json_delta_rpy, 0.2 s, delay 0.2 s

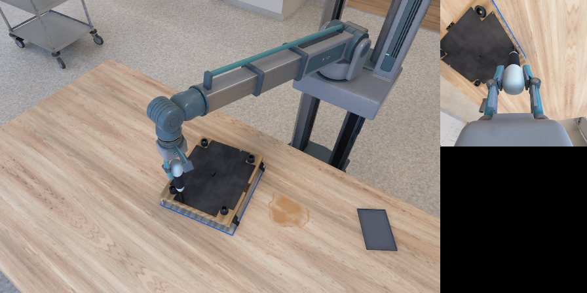R 826 -163 242, 0 1 -100, 94 -33 -1, 36. Base. Camera 1216 299 1032, -52 -40 -76, -59 80 -2

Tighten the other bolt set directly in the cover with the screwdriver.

{"arm": {"position": {"x": -0.7, "y": -0.3, "z": -0.6}, "grip": 0.00}}
